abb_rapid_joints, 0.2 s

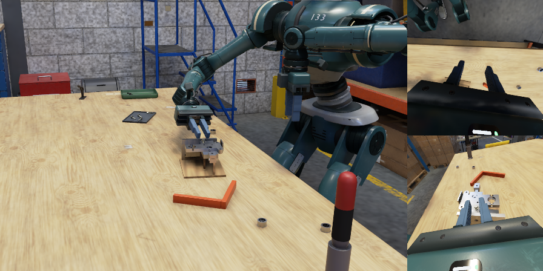R joints 46 37 -67 90 -64 30 -70, 506 0 850, 25 91 -33, 97 -23 8, 19. L joints 100 57 -99 131 -86 86 -132, 339 196 932, 0 0 -100, 44 90 0, 48. Torso joints 355. Base. Camera 1233 1078 1267, -53 -79 -31, -83 56 1
T_ROB_R: MoveAbsJ [46.2,36.8,-66.8,90.5,-64.4,29.7,-70.0], vmax, fine, tool0;
T_ROB_R: g_MoveTo 18.7;
T_ROB_L: MoveAbsJ [100.4,56.5,-99.4,130.7,-86.2,85.8,-132.2], vmax, fine, tool0;
T_ROB_L: g_MoveTo 48.5;
Set_torso [355.2];
Set_base [0.0,0.0,0.0];

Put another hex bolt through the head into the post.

T_ROB_R: MoveAbsJ [48.9,42.3,-68.2,95.7,-62.7,28.8,-66.7], vmax, fine, tool0;
T_ROB_L: MoveAbsJ [100.5,56.5,-99.3,130.8,-86.2,85.9,-132.1], vmax, fine, tool0;
